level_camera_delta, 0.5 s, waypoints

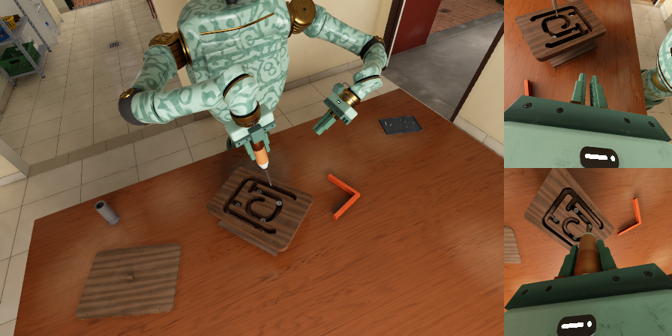R -40 522 514, 13 99 6, 89 -14 43, 34. L 153 634 704, -72 63 -28, -29 8 95, 10. Base. Camera 840, -9 75 65, 99 11 0

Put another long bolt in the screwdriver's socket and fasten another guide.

R488534431493496514490 L610516552493522464501
